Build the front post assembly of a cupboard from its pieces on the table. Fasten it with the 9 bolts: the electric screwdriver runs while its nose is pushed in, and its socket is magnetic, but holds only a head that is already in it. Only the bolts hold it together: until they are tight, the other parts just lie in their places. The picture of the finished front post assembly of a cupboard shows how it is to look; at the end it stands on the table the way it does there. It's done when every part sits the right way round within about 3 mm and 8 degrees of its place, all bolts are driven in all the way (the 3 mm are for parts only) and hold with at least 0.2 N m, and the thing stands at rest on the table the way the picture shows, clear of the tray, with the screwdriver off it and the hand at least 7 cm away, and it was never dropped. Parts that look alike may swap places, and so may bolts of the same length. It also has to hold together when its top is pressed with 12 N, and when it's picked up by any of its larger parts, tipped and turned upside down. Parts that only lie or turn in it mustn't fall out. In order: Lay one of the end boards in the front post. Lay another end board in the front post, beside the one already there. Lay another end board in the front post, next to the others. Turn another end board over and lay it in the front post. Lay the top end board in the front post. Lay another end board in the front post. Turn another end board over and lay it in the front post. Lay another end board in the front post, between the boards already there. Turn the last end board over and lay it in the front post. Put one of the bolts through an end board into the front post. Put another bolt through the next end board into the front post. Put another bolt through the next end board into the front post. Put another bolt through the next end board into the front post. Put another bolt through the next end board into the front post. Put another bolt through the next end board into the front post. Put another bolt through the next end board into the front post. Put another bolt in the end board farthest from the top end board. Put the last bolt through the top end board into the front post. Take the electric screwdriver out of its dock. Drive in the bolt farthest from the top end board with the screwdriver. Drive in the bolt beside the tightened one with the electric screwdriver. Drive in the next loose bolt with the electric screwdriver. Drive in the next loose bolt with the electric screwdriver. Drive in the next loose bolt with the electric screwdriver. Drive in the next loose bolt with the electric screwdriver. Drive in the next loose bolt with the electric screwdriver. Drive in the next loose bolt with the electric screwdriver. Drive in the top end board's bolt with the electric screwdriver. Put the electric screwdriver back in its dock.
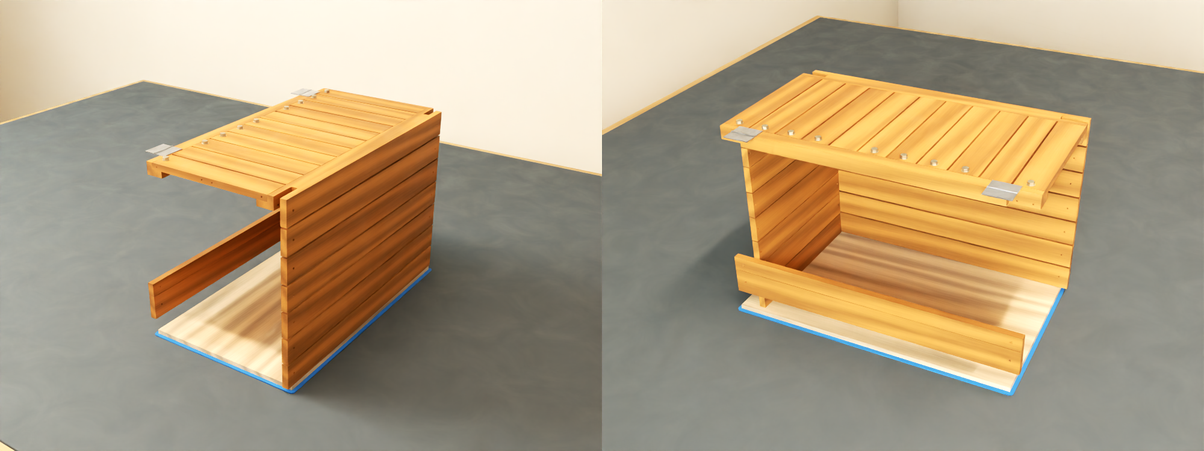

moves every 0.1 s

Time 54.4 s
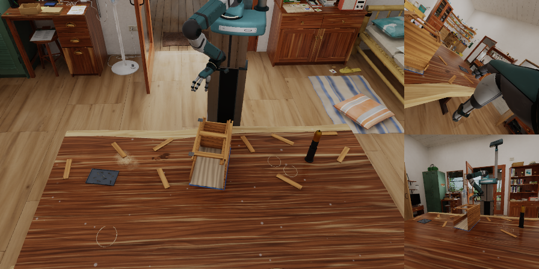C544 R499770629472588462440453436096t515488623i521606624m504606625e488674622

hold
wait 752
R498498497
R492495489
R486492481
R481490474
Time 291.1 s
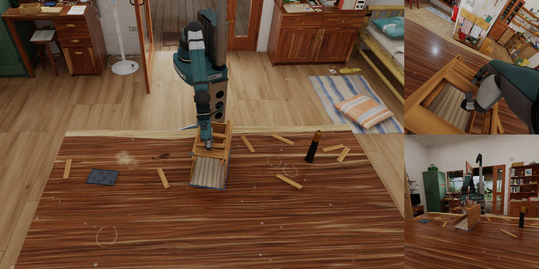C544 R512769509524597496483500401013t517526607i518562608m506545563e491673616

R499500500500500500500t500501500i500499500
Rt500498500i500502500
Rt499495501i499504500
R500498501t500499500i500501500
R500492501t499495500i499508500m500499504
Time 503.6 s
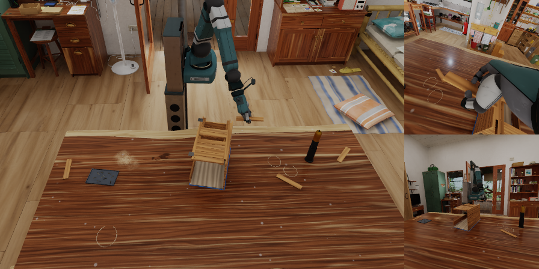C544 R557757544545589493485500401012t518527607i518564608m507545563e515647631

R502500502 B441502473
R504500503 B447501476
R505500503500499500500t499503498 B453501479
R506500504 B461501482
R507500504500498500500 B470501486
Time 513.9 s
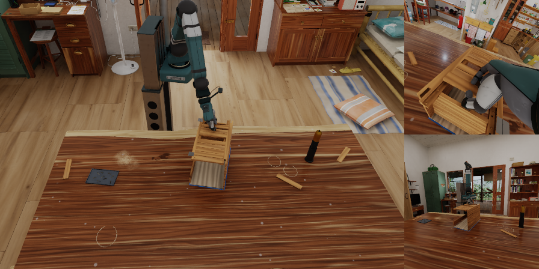C544 R519770544538592495486500401011t517528607i518563608m507545563e482651625

hold
hold
R500500500
hold
R500500500500501499500
hold
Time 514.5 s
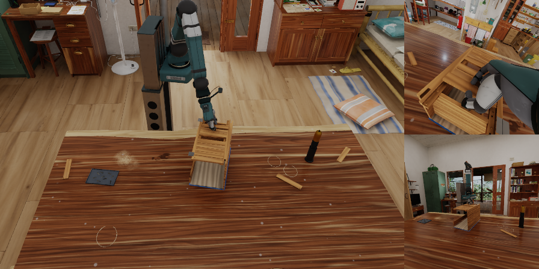C544 R519769544539592494486500401011t517528607i518563609m507545563e482651625

R499499500i502492496
hold
hold
Rt500506497i501491496
hold
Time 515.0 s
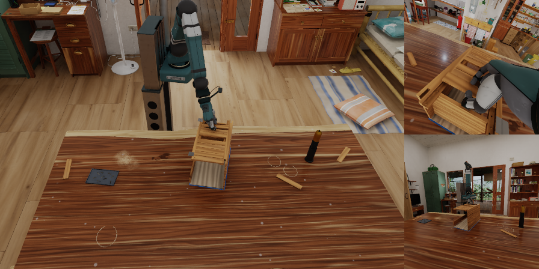C544 R519769544539592494485500401010t518528607i518562609m507545563e482651625

hold
hold
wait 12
Rt501506496
hold
hold
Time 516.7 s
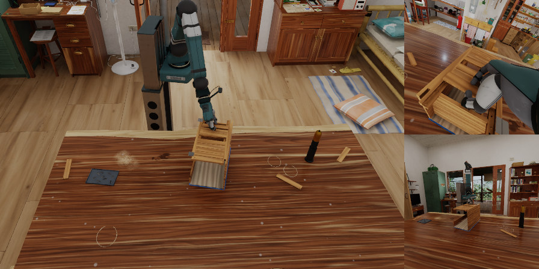C544 R519769544539592494485500401010t518528607i518562609m507545563e482651625

hold
Rt499505497
Ri501492496
hold
hold
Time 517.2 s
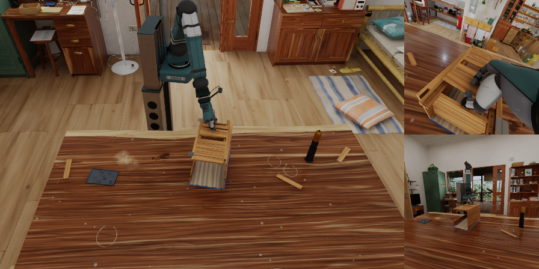C544 R519769544539592494485500401010t518528607i518562609m507545563e482651625

hold
R498500500
R497500500
hold
R500500500500500500500
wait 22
Rt499503498i501494497
R499500500t500501499i501498499
R499499500t500499500i500501500
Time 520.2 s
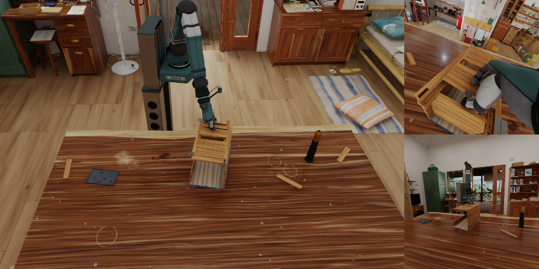C544 R518769544539592494485500401010t518528607i518563609m507545563e482651625

Rt500496501i500504500
R500498500t500499500i500501500
R500495500t499492499i499509499m500499504
R500490500t499495499i499507499m500498507
R500487500t499495500i499507499m500498507
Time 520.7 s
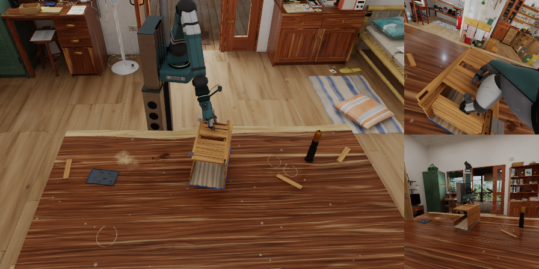C544 R518766544539592494485500401021t518521607i517571608m507543568e481650627

R500488500t499499499m500500506
Rm500501504
R501498500m500501503
hold
R500500500
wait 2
